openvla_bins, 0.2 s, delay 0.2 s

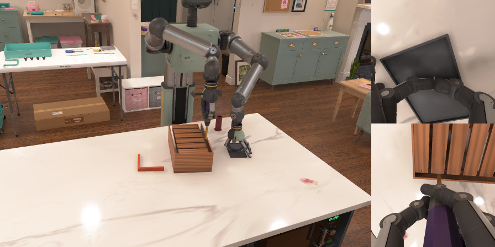R 113 -37 1575, -3 91 42, -27 -41 87, 23, tips 0 -10 144, 23 -8 141, 0 31 146, -23 -9 141. L 279 160 1821, 1 89 45, -94 -14 31, 0, tips 0 9 128, 23 -88 140, 0 -5 130, -23 -84 142. Base. Camera 1729, 5 -89 -46

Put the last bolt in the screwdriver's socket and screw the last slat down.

137 103 141 128 128 128 17 128 128 128 128 127 128 128 128 128 128 129 128 128 112 121 124 109 132 0 128 128 128 128 129 128 128 127 129 128 128 128 128 128 128
